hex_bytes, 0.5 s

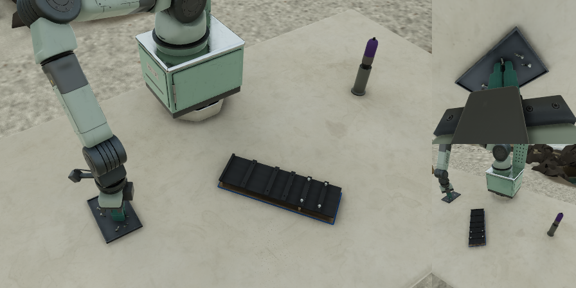R -254 882 607, -4 100 0, 0 0 -100, 6. Camera 898, -1 72 69, 100 1 0

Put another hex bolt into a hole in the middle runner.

A8B7215BD7E862C6CCFFF
